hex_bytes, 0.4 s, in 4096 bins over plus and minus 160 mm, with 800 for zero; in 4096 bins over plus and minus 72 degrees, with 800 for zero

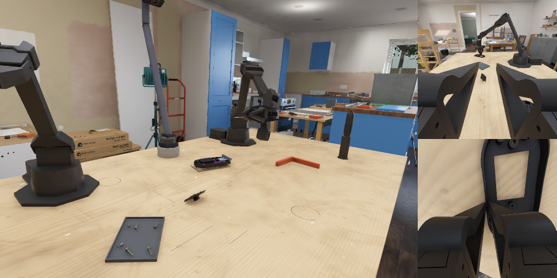R -331 321 210, 0 100 1, 99 0 16, 3. L 145 112 878, -67 1 -75, -74 8 66, 26. Camera 337, 1 23 97, 100 -4 0

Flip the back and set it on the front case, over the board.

7FF80E746800800800FFF8008008008008008009AF
